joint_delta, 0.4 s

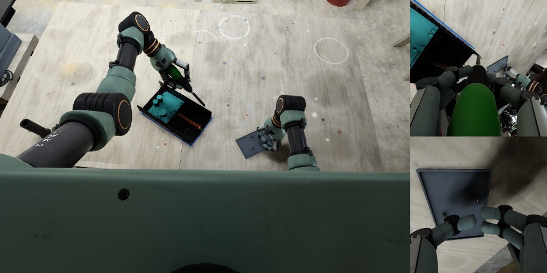R joints 4 4 81 10 -97 149, 386 -245 39, -21 10 -97, -85 -51 13, 5, tips 0 -12 130, 12 10 130, -12 10 131. L joints 43 -2 44 34 -100 100, 576 89 199, -22 -56 -80, 19 -83 53, 20, tips 0 19 145, 12 -17 146, -12 -19 146. Torso joints 855. Base. Camera 110 0 830, 36 0 -93, 1 -100 0

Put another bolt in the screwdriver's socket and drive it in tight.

R498500503501500499500t500500501i500501500m500500501 L478500428657525584485t500470484i500523490m500528486 B500500500
